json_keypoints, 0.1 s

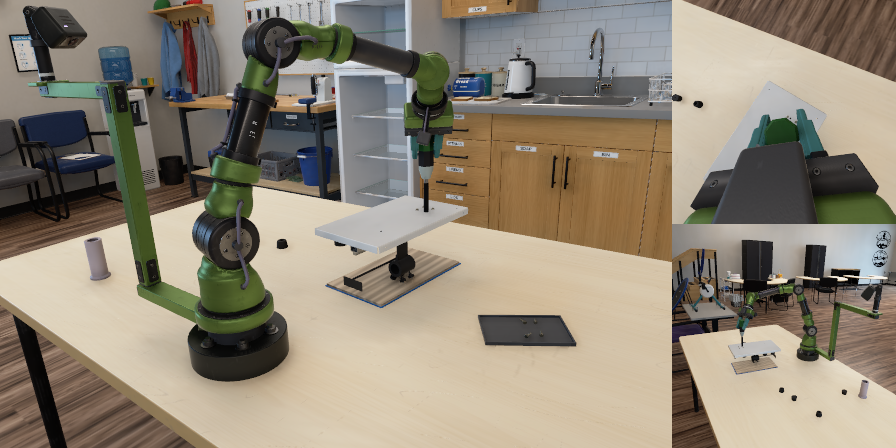R 496 -74 1034, 49 36 -79, 59 -81 0, 36. Camera -481 -666 1258, 71 63 -32, 65 -76 -6
{"arm": {"points": [436.7, -117.2, 1128.5, 479.4, -51.3, 1033.6, 512.5, -96.5, 1033.6]}}

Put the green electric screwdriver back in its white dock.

{"arm": {"points": [436.4, -116.9, 1131.3, 482.0, -54.9, 1036.4, 509.2, -92.1, 1036.4]}}
